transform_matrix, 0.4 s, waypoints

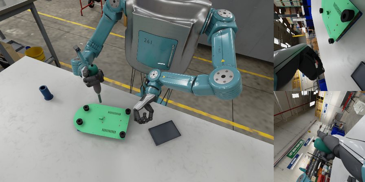R 473 -81 1129, -20 89 42, 98 22 -1, 0, tips 65 96 78, 21 30 75, 5 30 60. L 476 87 884, 59 52 -61, -70 71 -8, 0, tips 18 -38 106, 19 -51 108, 7 -43 70. Base. Camera 790 129 1490, -61 -19 -77, -38 92 7
right matrix: 0.102 0.975 -0.196 0.473 -0.404 0.220 0.888 -0.081 0.909 -0.012 0.416 1.129; gripper: 0.000; thumb: 0.065 0.096 0.078; index: 0.021 0.030 0.075; middle: 0.005 0.030 0.060
left matrix: -0.388 -0.704 0.595 0.476 -0.480 0.705 0.522 0.087 -0.787 -0.083 -0.611 0.884; gripper: 0.000; thumb: 0.018 -0.038 0.106; index: 0.019 -0.051 0.108; middle: 0.007 -0.043 0.070
base: 0.000 0.000 0.000

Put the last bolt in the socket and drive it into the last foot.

right matrix: 0.158 0.933 -0.323 0.473 -0.378 0.359 0.854 -0.004 0.912 -0.013 0.409 1.178; thumb: 0.064 0.096 0.080; index: 0.022 0.033 0.065; middle: 0.006 0.034 0.057
left matrix: -0.244 -0.598 0.763 0.508 -0.210 0.801 0.561 0.022 -0.947 -0.024 -0.321 0.921; thumb: 0.017 -0.039 0.105; middle: 0.006 -0.043 0.071
